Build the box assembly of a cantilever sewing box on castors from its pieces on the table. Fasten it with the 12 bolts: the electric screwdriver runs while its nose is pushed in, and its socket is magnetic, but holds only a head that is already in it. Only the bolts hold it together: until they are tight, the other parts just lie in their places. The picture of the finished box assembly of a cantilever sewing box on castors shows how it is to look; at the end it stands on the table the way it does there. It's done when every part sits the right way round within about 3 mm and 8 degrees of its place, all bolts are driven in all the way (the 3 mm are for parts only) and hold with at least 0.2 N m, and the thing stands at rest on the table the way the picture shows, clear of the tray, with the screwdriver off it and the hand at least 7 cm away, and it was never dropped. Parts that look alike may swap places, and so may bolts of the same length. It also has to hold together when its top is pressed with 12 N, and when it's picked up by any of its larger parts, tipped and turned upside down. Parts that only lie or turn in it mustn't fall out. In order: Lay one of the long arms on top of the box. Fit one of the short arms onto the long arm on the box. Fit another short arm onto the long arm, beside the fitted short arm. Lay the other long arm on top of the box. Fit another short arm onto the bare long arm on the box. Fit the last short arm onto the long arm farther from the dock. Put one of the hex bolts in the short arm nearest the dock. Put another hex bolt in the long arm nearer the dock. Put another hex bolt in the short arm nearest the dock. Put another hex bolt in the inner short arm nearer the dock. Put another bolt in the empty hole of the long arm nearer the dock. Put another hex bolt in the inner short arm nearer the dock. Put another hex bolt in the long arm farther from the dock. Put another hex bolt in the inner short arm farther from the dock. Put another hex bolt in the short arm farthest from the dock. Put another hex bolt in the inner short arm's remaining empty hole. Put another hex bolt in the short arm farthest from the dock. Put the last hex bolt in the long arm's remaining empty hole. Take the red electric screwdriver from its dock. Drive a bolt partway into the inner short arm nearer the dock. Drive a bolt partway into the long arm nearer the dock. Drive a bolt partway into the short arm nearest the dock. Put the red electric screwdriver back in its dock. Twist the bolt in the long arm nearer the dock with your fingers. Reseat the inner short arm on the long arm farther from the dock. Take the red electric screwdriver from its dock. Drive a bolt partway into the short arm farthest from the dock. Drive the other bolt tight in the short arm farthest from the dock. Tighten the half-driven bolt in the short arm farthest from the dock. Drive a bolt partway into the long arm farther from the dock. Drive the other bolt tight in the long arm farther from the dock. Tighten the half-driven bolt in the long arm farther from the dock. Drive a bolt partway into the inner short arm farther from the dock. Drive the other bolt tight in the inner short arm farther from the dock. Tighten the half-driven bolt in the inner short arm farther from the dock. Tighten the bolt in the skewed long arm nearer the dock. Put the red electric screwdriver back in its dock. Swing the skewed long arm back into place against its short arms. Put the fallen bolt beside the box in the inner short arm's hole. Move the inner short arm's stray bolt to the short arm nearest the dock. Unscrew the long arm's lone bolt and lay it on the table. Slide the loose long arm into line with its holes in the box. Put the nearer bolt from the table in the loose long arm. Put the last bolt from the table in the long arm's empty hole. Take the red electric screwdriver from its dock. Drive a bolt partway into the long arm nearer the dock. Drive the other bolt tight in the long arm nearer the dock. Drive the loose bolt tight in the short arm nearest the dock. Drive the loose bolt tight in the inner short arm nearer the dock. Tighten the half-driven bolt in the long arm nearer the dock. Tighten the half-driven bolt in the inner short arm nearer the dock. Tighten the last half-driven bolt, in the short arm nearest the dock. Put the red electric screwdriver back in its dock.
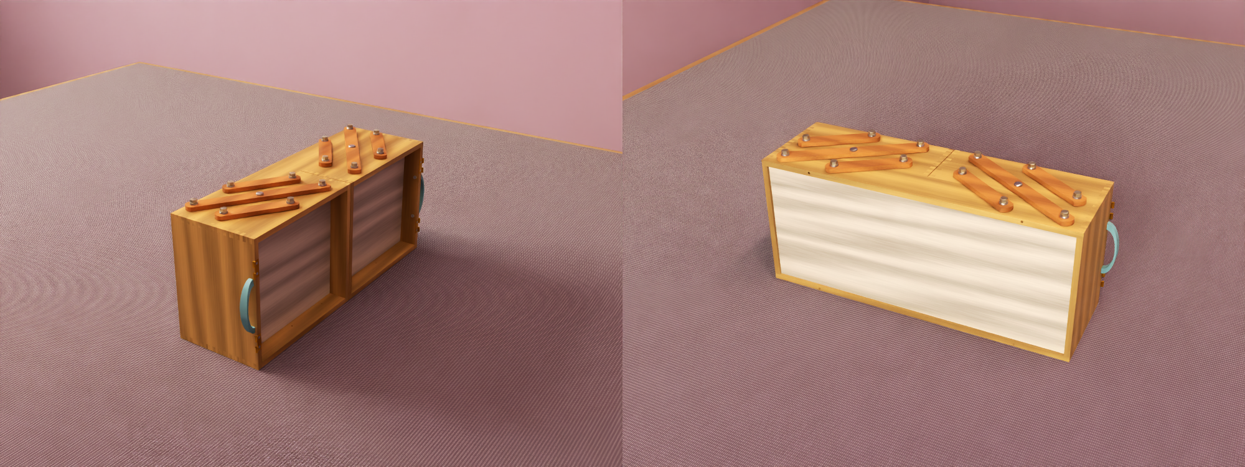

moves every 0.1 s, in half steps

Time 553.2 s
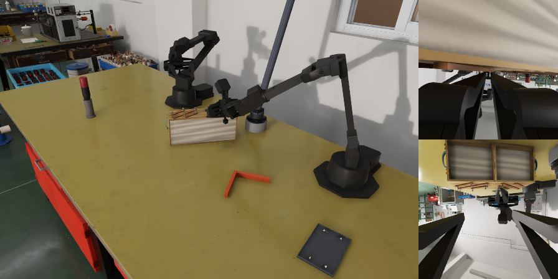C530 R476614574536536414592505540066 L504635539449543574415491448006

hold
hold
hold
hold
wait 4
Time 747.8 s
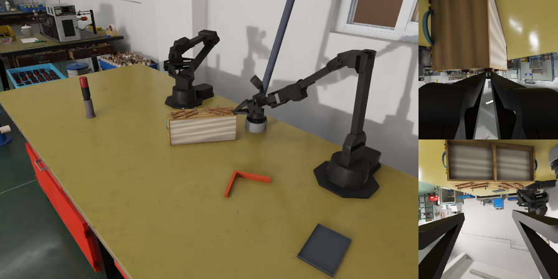C530 R476614574536536414592505540066 L527631537408535520473483405006

hold
hold
hold
hold
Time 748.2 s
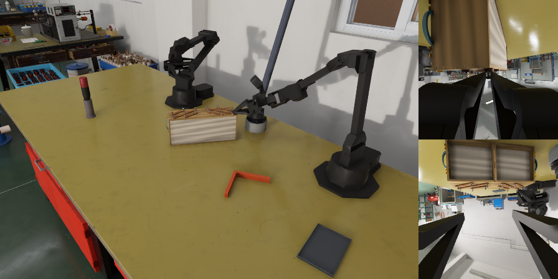C530 R476614574536536414592505540066 L527631537408535520473483405006

hold
hold
hold
hold
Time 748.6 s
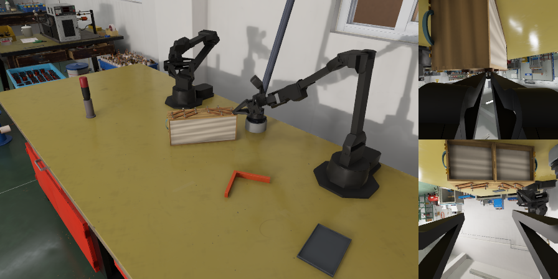C530 R476614574536536414592505540066 L527631537408535520473483405006

hold
L495494496502498501509
R493492497501502498500
R480494496505508498500
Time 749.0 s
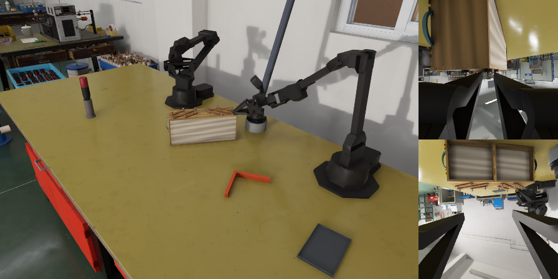C530 R476614575536537414592504540066 L527631537408535519473483405015

R459498493516518494500 L499486497501500503500
R438500492525528494500 L503476499503500503500
R415504495535538491500 L507466499502500505500
R392512498543550491500 L511456500504500506500
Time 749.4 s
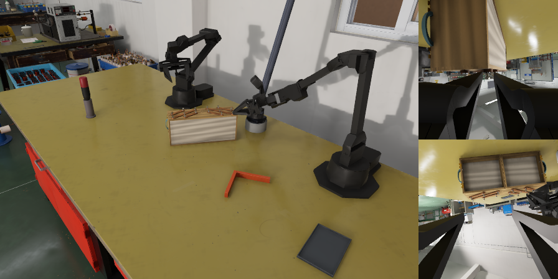C530 R467617574525549417597493525066 L528631536408535519474482405015

R371516504550560492500 L508444497502498505500
R356518508551566494500 L500438491497494503485
R348516516547570499500 L480432480488486497500
R342512520540574503500 L461428474482476492500
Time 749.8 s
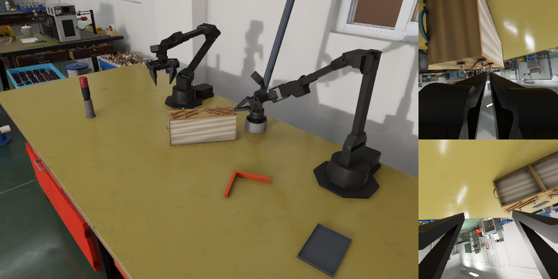C530 R446622577501571430598484485066 L528626534409538513476475406000

R341504523534574507500 L442430463473468481500
R342498526529574509500 L428436450467462470500
R344490527523572512500 L424456449463462455500
R345486527519572517500 L429470453464466442500
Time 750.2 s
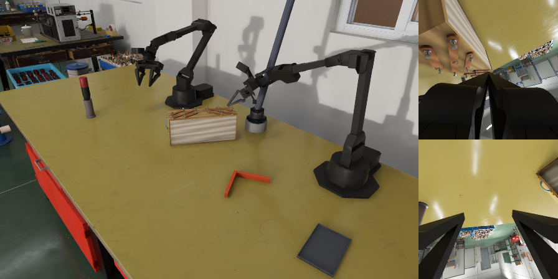C530 R423625581474582449583492444066 L517619527417553486486456411000

R346480526513568521500 L440480462471474432500
R346474521509566524500 L450486469478484427500
R344470520504564526500 L460492478490496423500
R345466518500560529500 L466496483502506422500
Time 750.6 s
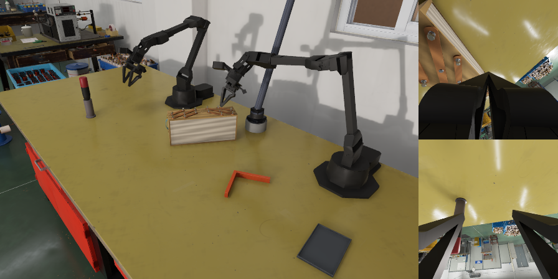C530 R400624585451582469556502417066 L510619522446579471471450418000

R343464518497556531500 L470498489516516424500
R342464520494552532500 L472500494527524429500
R351468515492544532500 L474500499539532436500
R364474511491536531500 L473498506548538447500
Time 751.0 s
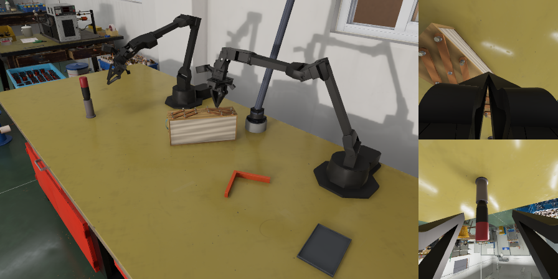C530 R377621589433573485528506404066 L506623521480597487443478421000

R384480505492526527500 L475494511557544460500
R403486501495518522500 L476490514565546472500
R426488498495512515500 L478484514570548485500
R449488497 L480478515573548498500
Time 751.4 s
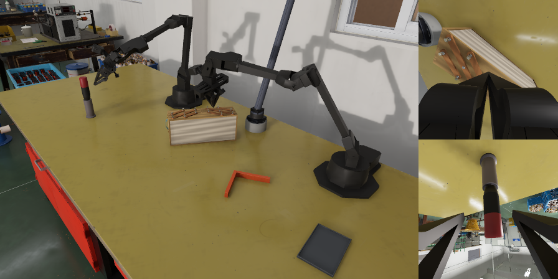C530 R364623589426567491517506402066 L503624523500598522423514438000

R466486498 L479474517575546509500
L484478517575544518500
L486472518575540529500
L486464518575536538500
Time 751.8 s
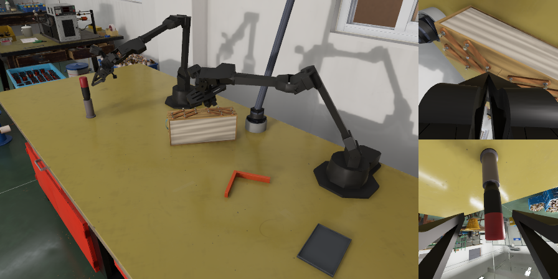C530 R362623589426566491517506402066 L500627526505582557408526470000

L484460517572530545500
L484464517570524549500
L483476514562518547500
L484488511555512544500
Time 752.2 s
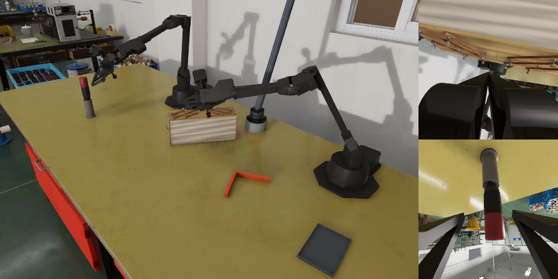C530 R362623589426566491517506402066 L498628529499557582401510493000

L488502508544508535500
L491520505532504525500
L494534504522502514500
L497534501514500508500
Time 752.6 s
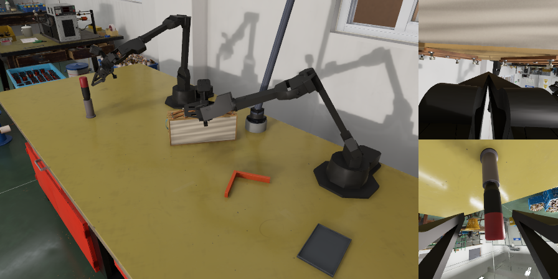C530 R362623589426566491517506402066 L498633530496543590400497497000

L496530498
L496524498
L496516498502498501500
L496510498
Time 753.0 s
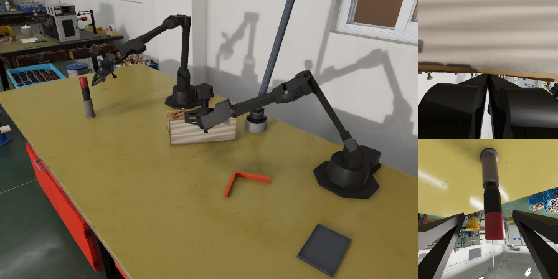C530 R362623589426566491517506402066 L498639530496541591400497497000

L496504498
L498506499499500502500
L499508497
hold
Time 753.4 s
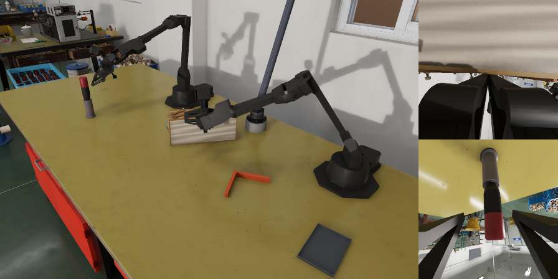C530 R362623589426566491517506402066 L498639530496540591400497497000

hold
hold
hold
hold
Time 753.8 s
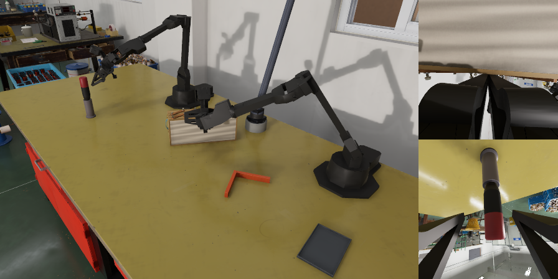C530 R362623589426566491517506402066 L498639530496540591400497497000

hold
hold
hold
hold
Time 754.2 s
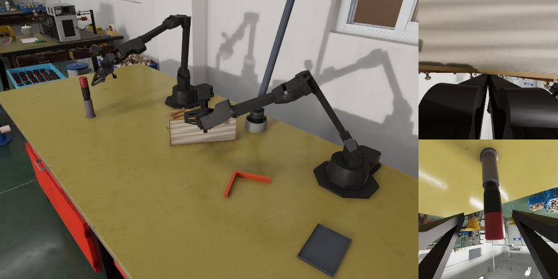C530 R362623589426566491517506402066 L497639530496540591400497497000

hold
hold
hold
hold
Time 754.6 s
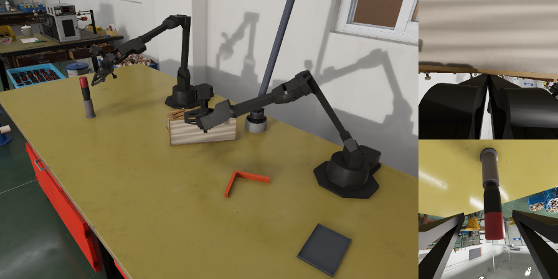C530 R362623589426566491517506402066 L497639530496540591400497497000

hold
hold
hold
hold
hold
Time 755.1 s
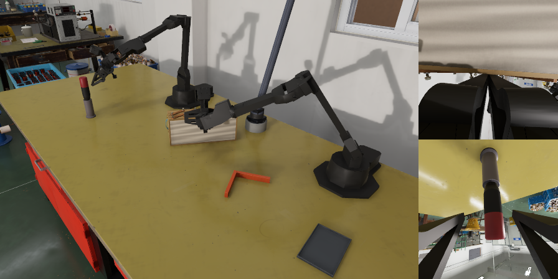C530 R362623589426566491517506402066 L497639530496540591400497497000

hold
hold
hold
hold
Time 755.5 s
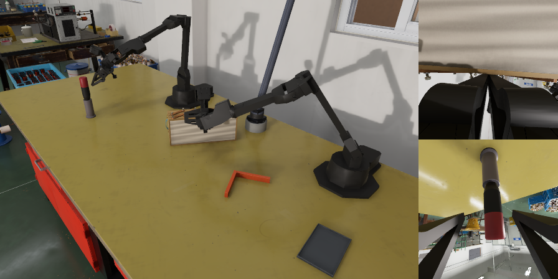C530 R362623589426566491517506402066 L497639530496540591400497497000

hold
hold
hold
hold
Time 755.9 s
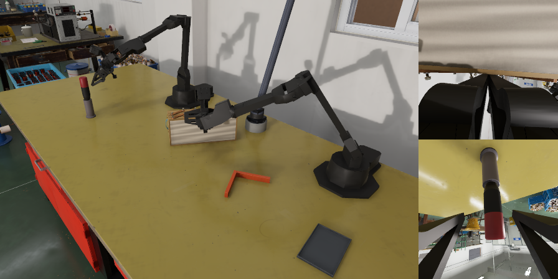C530 R362623589426566491517506402066 L497639530496540592400497497000

hold
hold
hold
hold
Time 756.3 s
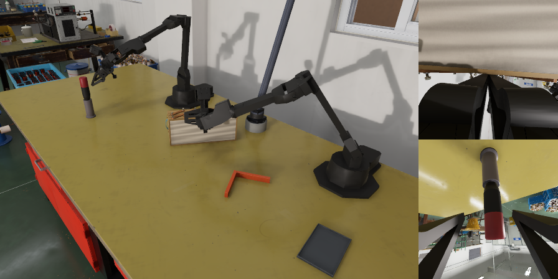C530 R362623589426566491517506402066 L497639530496540592400497497000

hold
hold
hold
hold
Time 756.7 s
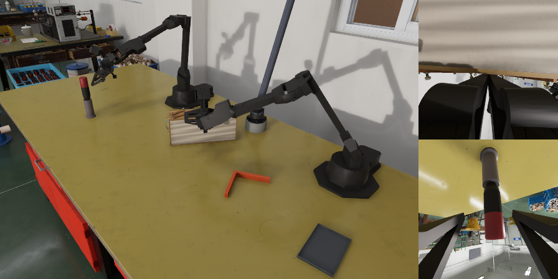C530 R362623589426566491517506402066 L497639530496540592400497497000

hold
hold
hold
hold
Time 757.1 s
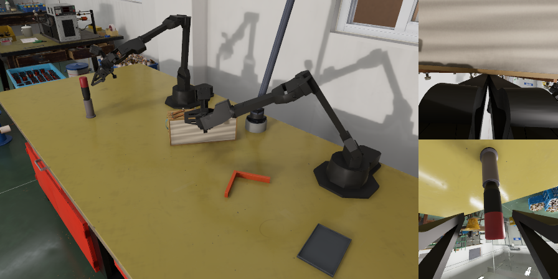C530 R362623589426566491517506402066 L497639530496540592400497497000

hold
hold
hold
hold
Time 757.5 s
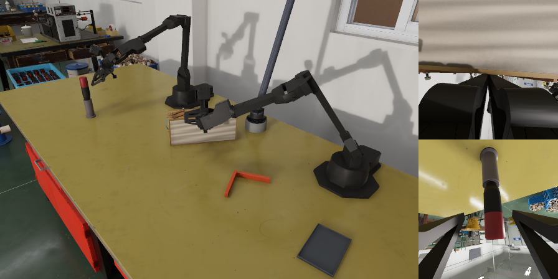C530 R362623589426566491517506402066 L497639530496540592400497497000

hold
hold
hold
hold
